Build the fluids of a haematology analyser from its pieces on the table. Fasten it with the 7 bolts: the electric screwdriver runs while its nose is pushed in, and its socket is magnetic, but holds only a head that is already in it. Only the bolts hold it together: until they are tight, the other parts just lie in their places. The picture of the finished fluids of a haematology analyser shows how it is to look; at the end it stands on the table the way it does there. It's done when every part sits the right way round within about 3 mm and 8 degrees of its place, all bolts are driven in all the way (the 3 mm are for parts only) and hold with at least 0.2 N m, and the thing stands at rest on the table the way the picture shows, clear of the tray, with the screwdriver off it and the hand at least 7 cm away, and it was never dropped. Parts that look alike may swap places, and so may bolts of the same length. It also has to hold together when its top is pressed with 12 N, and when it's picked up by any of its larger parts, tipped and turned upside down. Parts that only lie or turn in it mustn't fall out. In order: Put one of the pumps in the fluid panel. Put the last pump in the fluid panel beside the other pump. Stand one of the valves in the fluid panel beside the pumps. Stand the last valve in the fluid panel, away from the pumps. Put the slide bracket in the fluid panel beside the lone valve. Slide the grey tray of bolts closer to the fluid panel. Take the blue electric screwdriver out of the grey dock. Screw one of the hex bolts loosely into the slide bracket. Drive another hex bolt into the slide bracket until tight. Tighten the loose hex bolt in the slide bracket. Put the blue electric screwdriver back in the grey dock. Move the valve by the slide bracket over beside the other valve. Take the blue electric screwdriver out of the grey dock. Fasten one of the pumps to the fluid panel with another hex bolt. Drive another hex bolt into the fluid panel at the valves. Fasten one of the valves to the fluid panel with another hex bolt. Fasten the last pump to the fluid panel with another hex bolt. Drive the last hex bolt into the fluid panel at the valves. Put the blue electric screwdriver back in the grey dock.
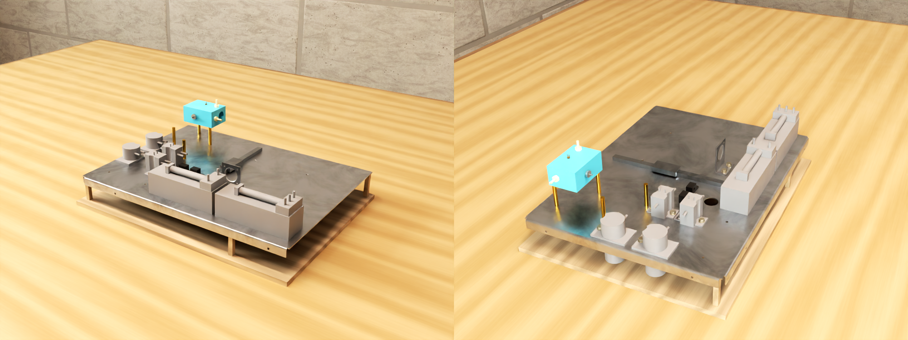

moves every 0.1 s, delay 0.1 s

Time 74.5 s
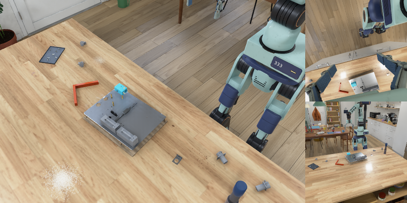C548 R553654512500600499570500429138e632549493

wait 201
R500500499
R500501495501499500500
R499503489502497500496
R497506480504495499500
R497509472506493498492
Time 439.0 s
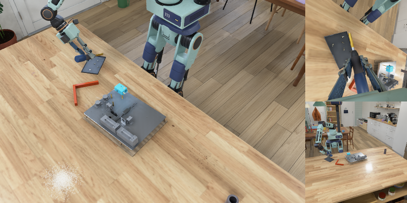C548 R413728526556581482579442482029e436613564

hold
hold
hold
hold
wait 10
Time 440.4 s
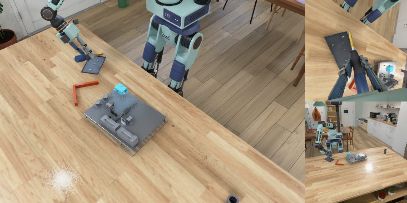C548 R413728526556581482579442482029e436613564

hold
hold
hold
hold
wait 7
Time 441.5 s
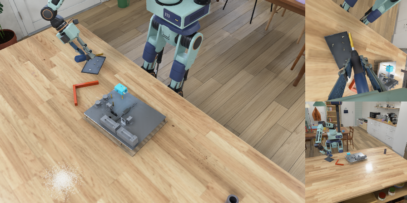C548 R413728526556581482579442482029e436613564

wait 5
R500498499
R501495497502501503500
R503490493505501506500
R505483488508501511500
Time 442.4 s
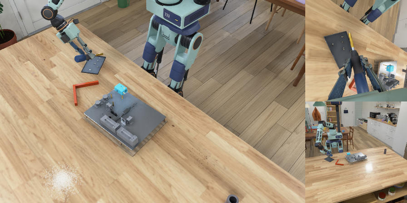C548 R414726525552584484581446479029e438609562

R508478482510501516500
R511473474512501521500
R514472468511501523500
R516474464508500524500
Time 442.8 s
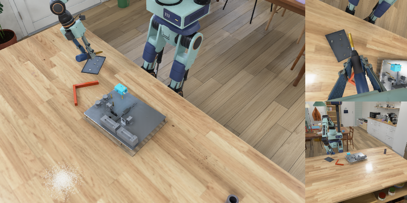C548 R419716514525597498593476471029e456587548

R517476462504500524500
R518477461500499523500
R519479460497498521500
R520480459495497519500
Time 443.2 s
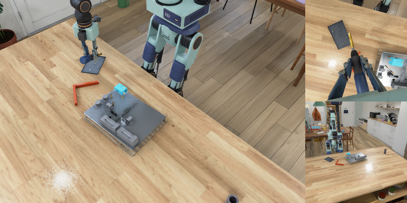C548 R427707498490599499595510472029e480573538

R521481458493496517500
R521482456490495516500
R520483457488494514500
R520483457487493512500
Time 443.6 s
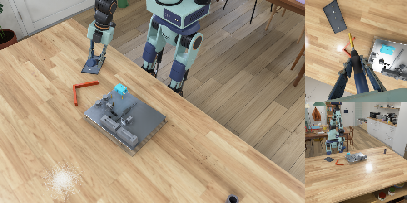C548 R436699479467593484593529476029e499568533

R520484456486492510500
R521486456484491508500
R521488456483490505500
R521489456482488502500
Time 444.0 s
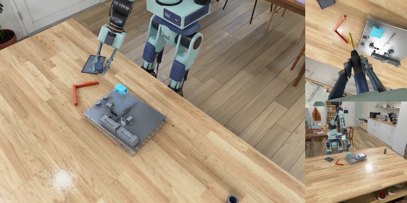C548 R445693459460581458592535480029e510568530

R521491455481486499500
R521493457481484496500
R521495458482482492500
R521496459482480488500
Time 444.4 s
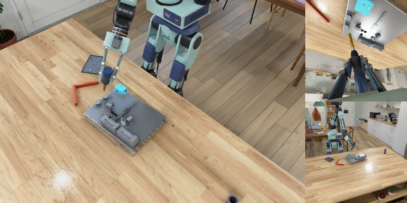C548 R455690440477567430596526494029e497570531

R519499463484480485500
R516503469487480483500e434534507
R511510477490482484500
R506519487493487489500
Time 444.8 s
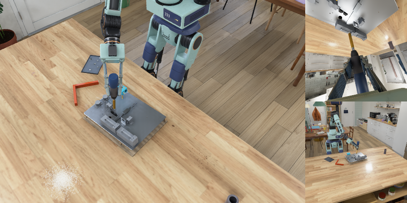C548 R463692426514553416598504519029e470584533

R502524494496493494500
R500523498
R499519500500500499500
R499514501
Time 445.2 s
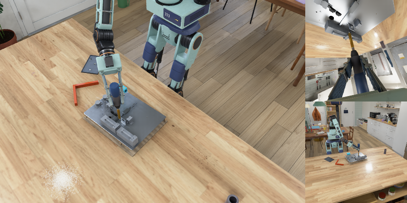C548 R464702424523549416597498525029e463595529

R499508500
hold
hold
hold
